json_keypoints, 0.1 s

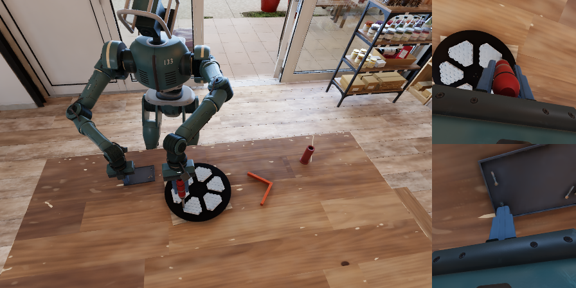R 514 -124 19, 0 0 -100, -24 97 0, 0. L 657 170 207, 25 6 -97, 24 -97 0, 30. Base. Camera 1100 282 983, -66 1 -75, -2 100 4
{"right": {"points": [514.0, -124.2, 139.4, 516.1, -133.7, 19.4, 511.3, -114.3, 19.4]}, "left": {"points": [626.9, 162.9, 323.2, 662.6, 145.9, 207.2, 650.8, 194.1, 207.2]}, "base": [0.0, 0.0, 0.000]}

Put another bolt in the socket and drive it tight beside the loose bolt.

{"right": {"points": [513.7, -122.7, 137.4, 515.9, -132.3, 17.3, 511.1, -112.9, 17.4]}, "left": {"points": [626.1, 162.4, 323.2, 658.3, 159.8, 207.2, 653.6, 179.3, 207.2]}, "base": [-0.1, -0.1, 0.000]}
